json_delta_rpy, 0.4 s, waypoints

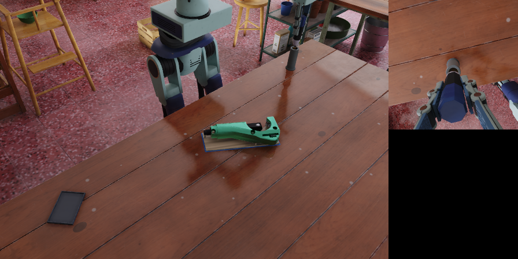R 292 397 202, 0 -1 -100, 3 -100 1, 31. Base. Camera 1040 -878 880, -55 49 -68, 66 75 0

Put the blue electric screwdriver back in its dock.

{"arm": {"position": {"x": 0.4, "y": 0.0, "z": -9.7}, "rotation": {"roll": 0.2, "pitch": 0.2, "yaw": 0.0}, "grip": 0.00}, "base": {"forward": 0.0, "left": -0.1, "turn_left": 0.0}}
